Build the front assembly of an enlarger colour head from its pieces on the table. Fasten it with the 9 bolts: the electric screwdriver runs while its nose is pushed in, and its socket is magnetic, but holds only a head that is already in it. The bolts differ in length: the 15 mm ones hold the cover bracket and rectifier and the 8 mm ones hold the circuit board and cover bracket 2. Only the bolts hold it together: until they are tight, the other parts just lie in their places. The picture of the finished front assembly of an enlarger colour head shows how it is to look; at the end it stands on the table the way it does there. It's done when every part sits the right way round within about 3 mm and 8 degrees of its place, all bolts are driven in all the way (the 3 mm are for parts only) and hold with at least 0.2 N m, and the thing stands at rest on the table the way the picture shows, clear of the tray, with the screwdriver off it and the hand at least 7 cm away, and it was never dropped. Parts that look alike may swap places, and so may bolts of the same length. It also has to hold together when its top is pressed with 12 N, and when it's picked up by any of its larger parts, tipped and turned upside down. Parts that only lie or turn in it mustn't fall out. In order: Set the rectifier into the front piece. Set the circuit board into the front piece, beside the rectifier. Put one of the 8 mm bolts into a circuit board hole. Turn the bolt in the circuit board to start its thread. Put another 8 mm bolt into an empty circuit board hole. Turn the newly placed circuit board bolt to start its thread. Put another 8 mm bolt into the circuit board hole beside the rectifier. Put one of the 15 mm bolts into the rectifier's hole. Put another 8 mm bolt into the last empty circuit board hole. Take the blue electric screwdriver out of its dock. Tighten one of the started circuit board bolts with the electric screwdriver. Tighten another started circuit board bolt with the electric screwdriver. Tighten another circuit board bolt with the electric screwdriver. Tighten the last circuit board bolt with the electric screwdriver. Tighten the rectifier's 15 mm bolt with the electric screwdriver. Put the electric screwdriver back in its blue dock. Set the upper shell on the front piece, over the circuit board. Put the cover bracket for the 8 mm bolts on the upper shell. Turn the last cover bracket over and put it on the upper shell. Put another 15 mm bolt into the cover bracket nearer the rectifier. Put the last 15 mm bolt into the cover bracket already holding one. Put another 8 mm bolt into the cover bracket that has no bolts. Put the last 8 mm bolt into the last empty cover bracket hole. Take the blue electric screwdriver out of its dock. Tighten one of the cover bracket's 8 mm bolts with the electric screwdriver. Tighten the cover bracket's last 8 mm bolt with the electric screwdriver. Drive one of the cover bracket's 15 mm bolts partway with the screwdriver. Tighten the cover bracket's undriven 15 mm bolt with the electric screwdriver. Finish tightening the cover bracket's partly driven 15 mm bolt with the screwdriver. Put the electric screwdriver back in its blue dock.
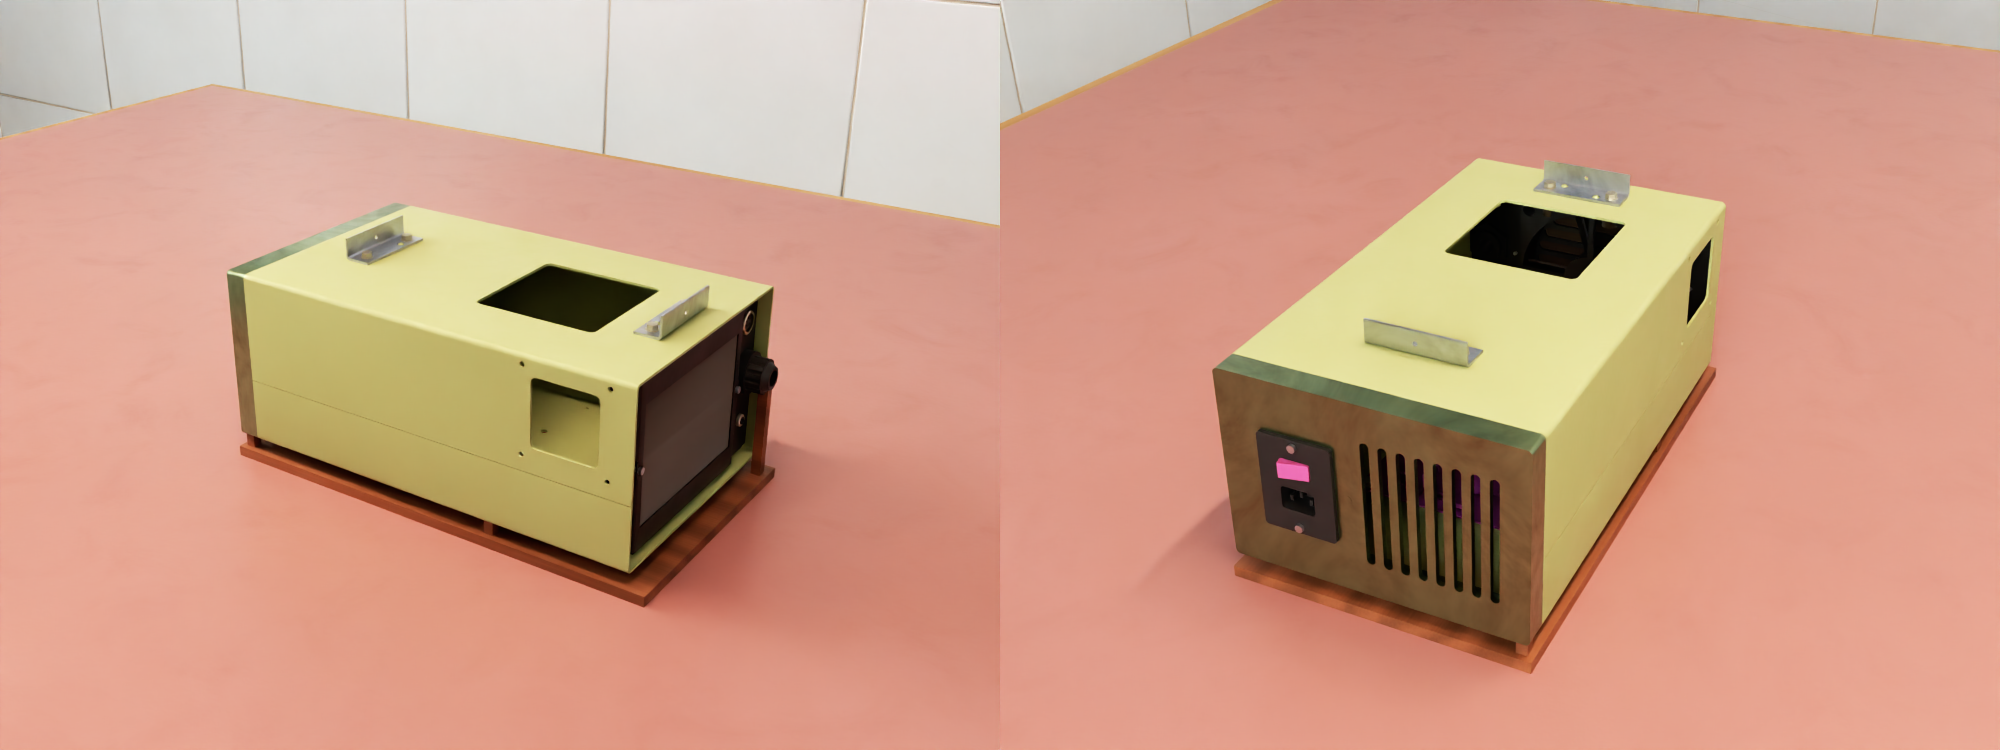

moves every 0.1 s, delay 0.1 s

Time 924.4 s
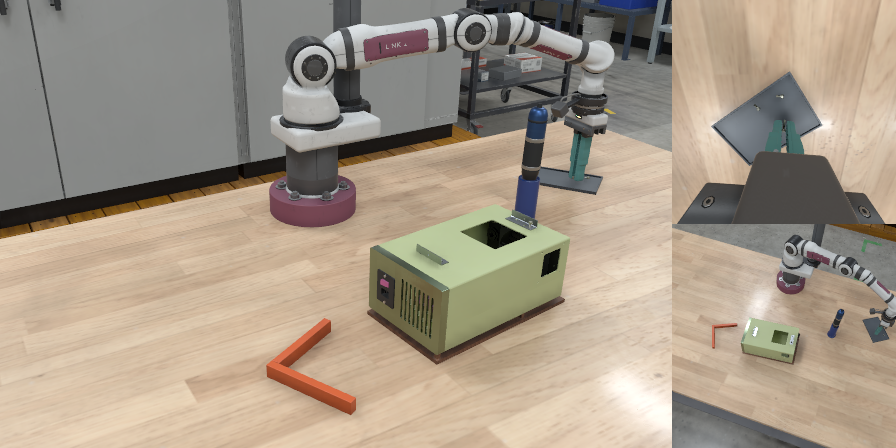C526 R626642596499600499545499411006

R497507504
R499507501500499500514
R500504500500500500506
hold
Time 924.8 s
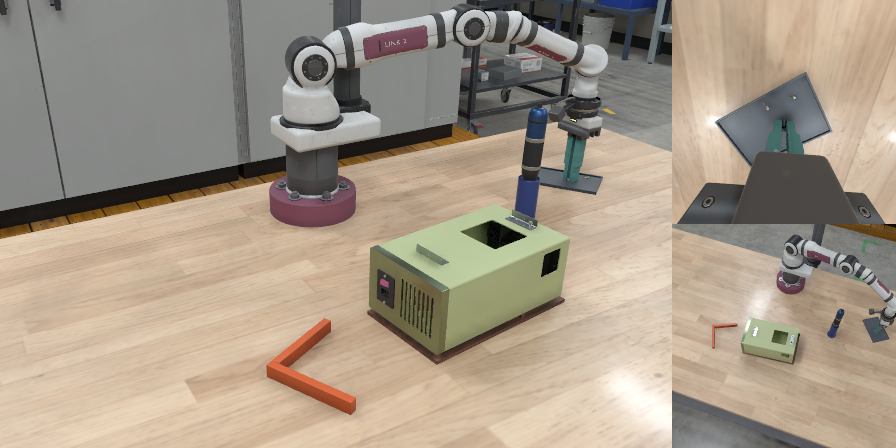C526 R625644597498600499550500413015

hold
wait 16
R500500500
R499496501501501501500
R498491502502504501505
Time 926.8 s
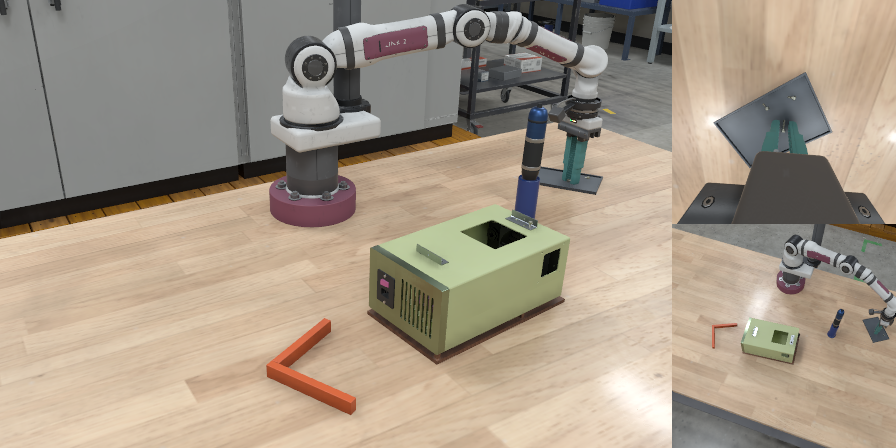C526 R625644597498600499550500413012

R496489504505508503500
R494490507509513504500
R493492508511515505500
R493494508511516506500
